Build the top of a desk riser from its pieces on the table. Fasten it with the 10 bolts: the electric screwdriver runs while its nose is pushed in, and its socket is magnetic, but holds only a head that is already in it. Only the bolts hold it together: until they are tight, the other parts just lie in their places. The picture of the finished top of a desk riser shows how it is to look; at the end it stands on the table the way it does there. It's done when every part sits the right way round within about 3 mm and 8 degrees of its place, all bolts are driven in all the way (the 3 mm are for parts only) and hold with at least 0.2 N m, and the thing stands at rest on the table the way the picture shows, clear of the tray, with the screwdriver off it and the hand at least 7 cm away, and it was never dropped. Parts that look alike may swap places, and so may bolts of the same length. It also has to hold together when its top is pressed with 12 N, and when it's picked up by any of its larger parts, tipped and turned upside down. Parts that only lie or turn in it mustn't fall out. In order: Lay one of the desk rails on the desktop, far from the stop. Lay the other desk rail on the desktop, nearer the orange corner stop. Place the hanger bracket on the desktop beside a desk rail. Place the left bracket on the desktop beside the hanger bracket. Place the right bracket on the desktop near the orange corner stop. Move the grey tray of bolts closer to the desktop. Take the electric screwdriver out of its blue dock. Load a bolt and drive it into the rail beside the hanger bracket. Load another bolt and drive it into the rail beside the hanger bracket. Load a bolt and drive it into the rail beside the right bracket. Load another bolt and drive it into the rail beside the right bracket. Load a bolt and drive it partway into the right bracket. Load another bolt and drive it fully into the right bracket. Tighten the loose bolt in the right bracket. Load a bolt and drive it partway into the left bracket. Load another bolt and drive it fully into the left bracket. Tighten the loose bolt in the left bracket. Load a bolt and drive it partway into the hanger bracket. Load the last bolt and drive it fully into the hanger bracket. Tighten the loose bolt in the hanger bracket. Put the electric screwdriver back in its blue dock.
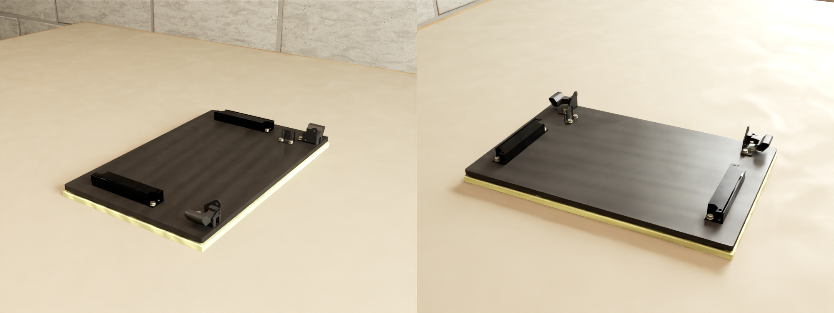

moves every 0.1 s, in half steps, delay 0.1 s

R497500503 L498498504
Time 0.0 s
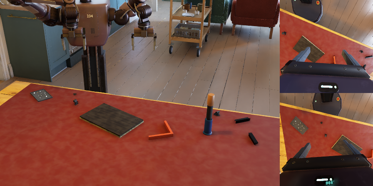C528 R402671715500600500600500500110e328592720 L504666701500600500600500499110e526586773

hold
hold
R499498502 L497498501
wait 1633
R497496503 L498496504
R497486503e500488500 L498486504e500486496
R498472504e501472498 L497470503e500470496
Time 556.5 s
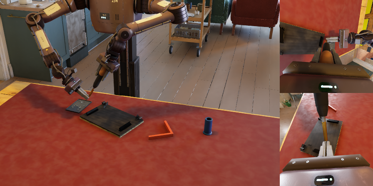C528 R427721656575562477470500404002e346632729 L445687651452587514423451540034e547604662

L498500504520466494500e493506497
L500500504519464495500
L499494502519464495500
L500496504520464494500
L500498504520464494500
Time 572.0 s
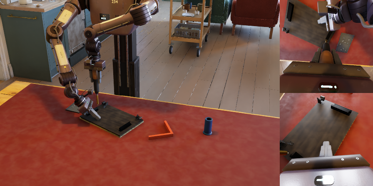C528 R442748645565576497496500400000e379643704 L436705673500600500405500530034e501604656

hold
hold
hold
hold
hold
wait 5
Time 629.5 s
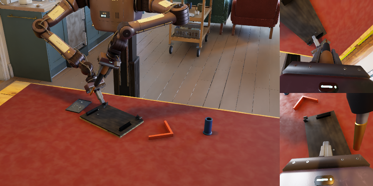C528 R448733661540577450421501439000e355640722 L447684650452587514414458469034e549606663

R537542505497526501500 L501490503499502497500
R520540504497514501500 L491498507495506496500
R505534504498506499500 L476508511490514489500
R498528504 L459518515483524479500
R497520503500500500500 L441528520479534473500
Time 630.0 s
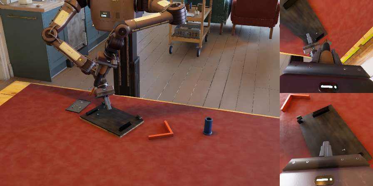C528 R455744661530576443412500453000e367652721 L444685651459591513410463479034e545604661

R497514501 L426538525475542467500
R499510502 L425544528476544466500
R500506504 L432544527479542467500e327488506
R500504504e504500495 L446542520486534472500
R502504501 L463538515491524481500e396510525
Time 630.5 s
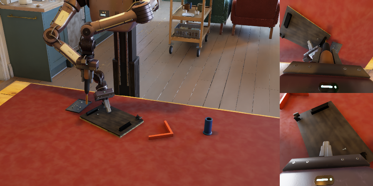C528 R454747661530576443412500453000e370653721 L425697657492600503403492521034e503601656

R502506501 L483534510494514489500
R504502500 L495518502
R503508503 L503514503
R502504501
R502506501 L504498502
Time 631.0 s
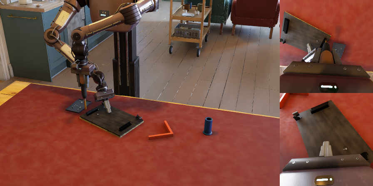C528 R454748661530576443412500453000e371653721 L421704659500600500404500530034e488603660

hold
hold
hold
hold
L502496501
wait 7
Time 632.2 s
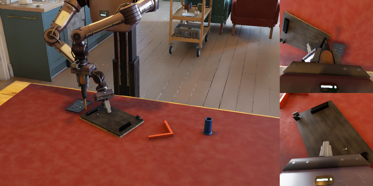C528 R454748661530576443412500453000e371653721 L421704658500600500404500529034e488604660

hold
hold
hold
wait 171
L502494501
L502492501
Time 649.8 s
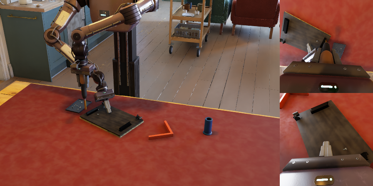C528 R454748661530576443412500453000e371653721 L421704658500600500404500529034e488604660

L502488501
L502482501
L501472503
L503464503
L504454502
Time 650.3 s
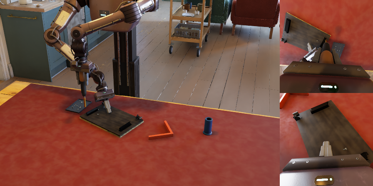C528 R454748661530576443412500453000e371653721 L421700659500600499404500529034e489602660

L507446499e506456502
L517442496
R499504502 L535446495e532456496
R499496502502502501500 L555454493
R497488501507508499514 L574464491
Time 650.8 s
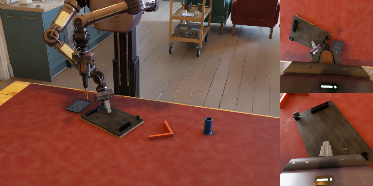C528 R454748661530576443412500453000e370653721 L426686657500600499404500529034e494591659

R496480500515516496508 L588472488
R491476500523526492500 L597476487e585466500
R484480502533536490500 L601478487e584460508
R480484502538546488500 L599478488
R476488500542554490500 L599480488
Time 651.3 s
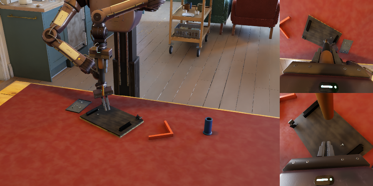C528 R451743661524586454404514478006e368654723 L451679653499600499404500529034e517582658

R476490500542556494500 L592480488
R476492500541558496500 L581480489e571490522
R477490503538560499500 L565482491
R477490503536560502500 L544488495501500498500
R478492501533558505500 L526492500
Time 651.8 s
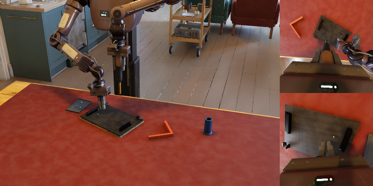C528 R445741661510597479409517538006e378660725 L473675650499600500404499529034e540580663

R480498502528552506500
R483508504524542506500
R488516503517528507500
R494518504509518504500
R497514503
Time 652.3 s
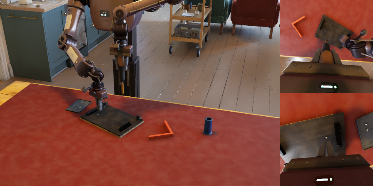C528 R440743661501600499431501572006e391662720 L475675649500600500404500529034e543580665

R497512503
hold
R499500502
hold
hold
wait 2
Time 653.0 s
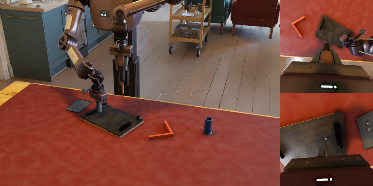C528 R440745661501600500432501573006e392662720 L475675650500600500404500529034e543580664

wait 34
R498500504
R498504504
R499508502
R499512502
R499514502
R499512502
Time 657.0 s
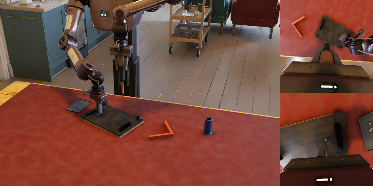C528 R440748661501600500432500574006e393662719 L475675650500600500404500529034e543580664

R499508502
R498504504
R498502504
R499502502
hold
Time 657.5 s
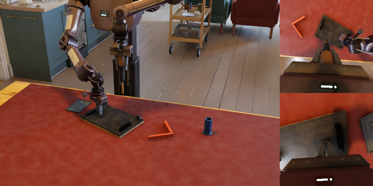C528 R440750661501600500432500573006e393662720 L475675650500600500404500529034e543580664

hold
R499500502500500500494
hold
hold
hold
hold
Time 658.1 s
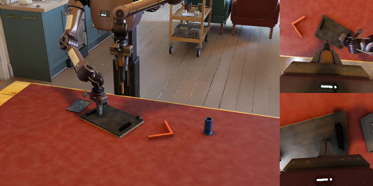C528 R440750661500600500432500573002e393662719 L475675649500600500404500529034e543580664

hold
hold
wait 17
R498496504
R498488504
R497474503498498499500
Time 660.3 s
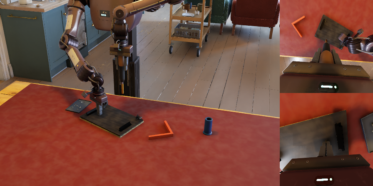C528 R440750661500600500432500573002e393662719 L475675650500600500404500529034e543580664

R495462502499494497500
R493456501498482495500
R489456500495468491500
R483460499491452485500
R478468499487440479500
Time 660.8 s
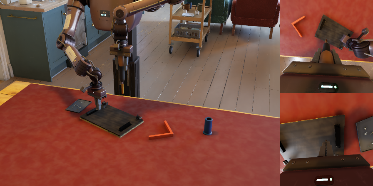C528 R439740661504600498423505563002e388661720 L475675650500600500404500529034e543580664

R476472500484432478500 L498496504
R476474500479430478500
R476474500476430481500
R477472499471430481500
R477472499469432482500 L497498503501500503500
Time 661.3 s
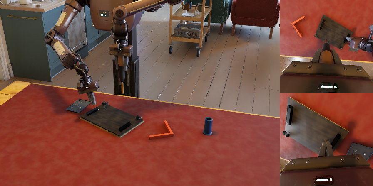C528 R433732660527596490404527503002e370657726 L475675650500600500404500529034e543580665

R476472500466432483500e455484528 L488500502501500507500
R476472500461434483500 L473504501503504514500
R476474500459436484500 L455510502505508524500
R476472500456438485500 L440514502505516533500
R476472500454440486500 L431516503505528539500e511530496
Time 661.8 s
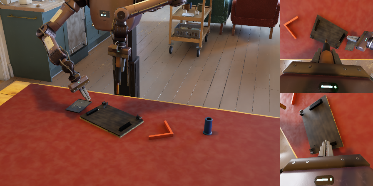C528 R426725659549585483428529436002e357652735 L469677650489599503406489532034e545583664

R483476499455448489500 L431516503500542541500
R494484498462458492500 L438514502491554540500
R506494496472470494500 L453510504486558533500
R516502494482482497500 L464504502482554527500
R519506495490490498500 L475502502484542521500
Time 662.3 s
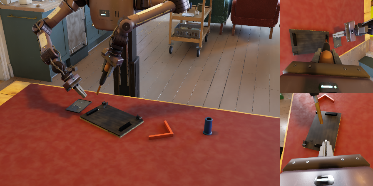C528 R423720658565573479466503406002e351647739 L452681650459590512436462567034e547591664

R517504496496496498500 L486500503487528514500
R511502500 L492498503492516508500
hold
hold
hold
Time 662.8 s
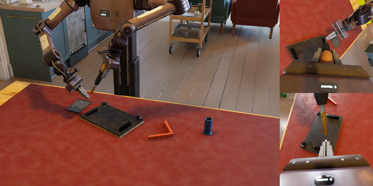C528 R426721657567571479470500405002e353648738 L448682650452587515459463583034e547592663

hold
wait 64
R501500503499500497500 L499500502
R501500503498500495500 L498502504e489496495
R501500503498500490500e503510503 L496506505
R502498501498500490500 L491508505
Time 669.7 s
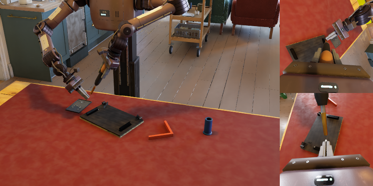C528 R426721657569569478470500404002e353649739 L447683650452587515458463583034e546592663

R499500502497500492500 L491510505
R500498500498500495500 L493508506
R501500503500500496500 L498508506
R503496503 L499502502
hold
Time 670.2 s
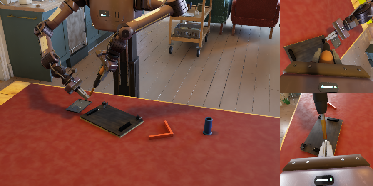C528 R426722657573565478470500404002e353650740 L445686651452587515458463583034e544594662

hold
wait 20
L500498504
hold
L498500504
hold
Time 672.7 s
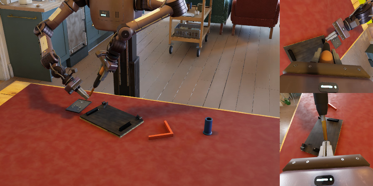C528 R426721657573565478470500404002e353650740 L445687651452587515458463583034e544594662

L499500502
L499500502502498501500
L498500504504490500500
L500498504510482498500e493500497
Re503502497 L501498503515474496500
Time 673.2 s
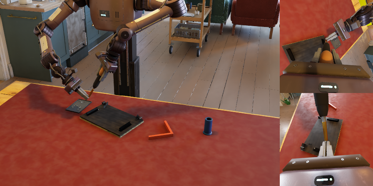C528 R426722657573565478470500404002e353650740 L445687651452587514454461580034e544595662

L501500503518468495500
L501500503519464495500e498508499
L500494500519464495500
L501496503520464494500
L501498503518464493500
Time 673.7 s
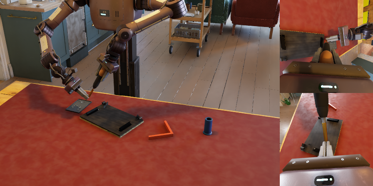C528 R427721657573565478470500404001e354649739 L445688651452587515430452553034e544596661

L501496503518464495500
L501498503519464495500
L501496503519464495500
L501496503519464495500
L501496503519466495500
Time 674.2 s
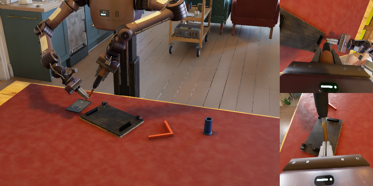C528 R426721657573565478470500404002e354649739 L445688651452587514414450513034e545600662

L499498502519466495500
L499498502519464495500
L501496503519464495500
L501496503518466495500
L501496503518466495500e493502497
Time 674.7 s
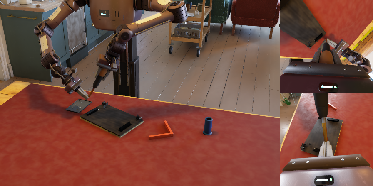C528 R426721657573565478470500404001e354649739 L445688651452587514413456478034e546602662

Re500506496 L501498503512476497500
Le494500498
Re494512498 L501498503499504502500
L500494500493512501500e493490497
L500500504493512501500
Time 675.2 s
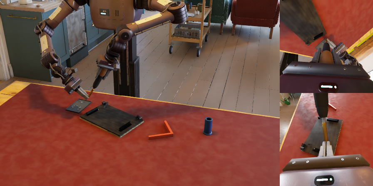C528 R427722657573565478470500405002e354649739 L445688651453587515415460466034e546603662

hold
L501496503
hold
hold
hold
hold
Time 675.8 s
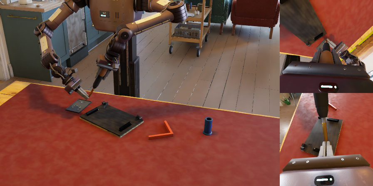C528 R426721657573565478470500404002e353651740 L445688651453587514414458470034e546602662

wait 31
L501498503
R501500503500500500515
R501500503500500500514
R501498503
hold
hold
hold
hold
hold
hold
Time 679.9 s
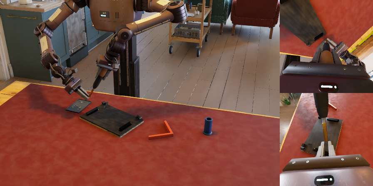C528 R427722657573565478470500404016e353651740 L445688651453587514414458470034e546602662

hold
hold
hold
hold
hold
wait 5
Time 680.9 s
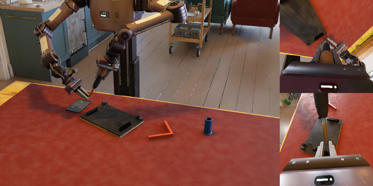C528 R427722657573565478470500404016e353651740 L445688651453587514414458470034e546602662

hold
hold
hold
hold
hold
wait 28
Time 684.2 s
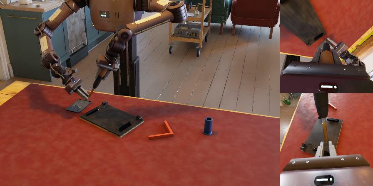C528 R427722657573565478470500404016e353651740 L445688651453587514414458470034e546602662

hold
hold
hold
hold
hold
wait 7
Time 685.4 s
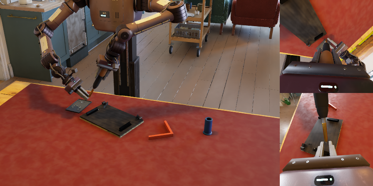C528 R427722657573565478470500404016e353651740 L445688651453587514414458470034e546602662

hold
hold
hold
hold
hold
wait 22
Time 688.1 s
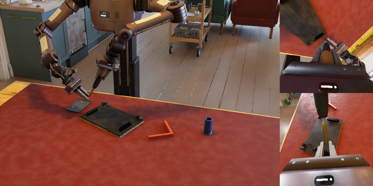C528 R427722657573565478470500404016e353651740 L445688651453587514414458470034e546602662

hold
hold
hold
hold
hold
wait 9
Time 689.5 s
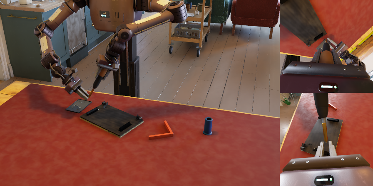C528 R427722657573565478470500404016e353651740 L445688651453587514414458470034e546602662

hold
hold
hold
hold
hold
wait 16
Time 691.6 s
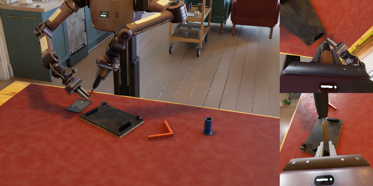C528 R427722657573565478470500404016e353651740 L445688651453587514414458470034e546602662

hold
hold
hold
hold
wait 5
R497496503 L504492502
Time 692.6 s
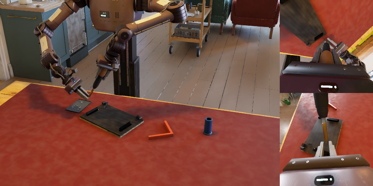C528 R427722657573565478470500404016e353651740 L445688651453587514414458470034e546602662

R491492505 L506486501
R490492509499506502500 L510478498
R493498510503510503484 L514474497
R512510512504520506500 L513474499
R536520511507532509500 L511478500
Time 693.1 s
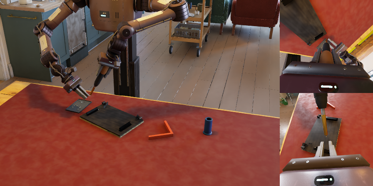C528 R425721658570566474465501406016e352650742 L447684650453587514414458470034e548600663

R560532513508544512500 L509486500
R578538510508552512500 L504492500
R586540509507556509500
R584540508503556508500 L501496503
R570542510501550507500 L503494503
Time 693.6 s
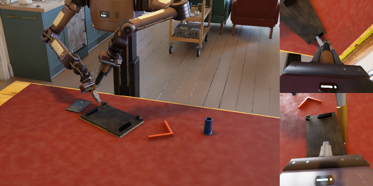C528 R443731660547575453427502431000e360661750 L448682650453587514414458470034e549599664

R554542510502540505500
R536540507500526504500 L501494503
R520540504498514504500
R507534503 L497496501
R501526503 L492500503499502497500
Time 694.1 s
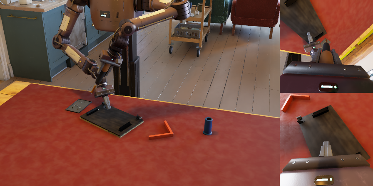C528 R454742661530577443411500453000e375671751 L449681650453587514414458470034e550599664

R499518502 L481506509492510492500
R498514504 L468514512486516487500
R498510504 L453526517483526479500
R499506502 L438536521479534473500
R497506501 L429542524477538468500e342482473
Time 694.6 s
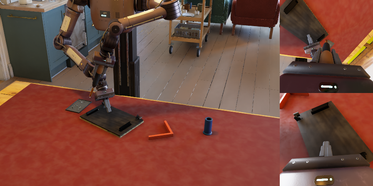C528 R454747661530577443412499453000e377671750 L439687653469595510405470493034e529597657

R497504503 L428542525479542467500
R500504504 L436542522482538471500
R501506503 L449544522485532474500
L467540516490522483500
R501506503 L481532509496514489500
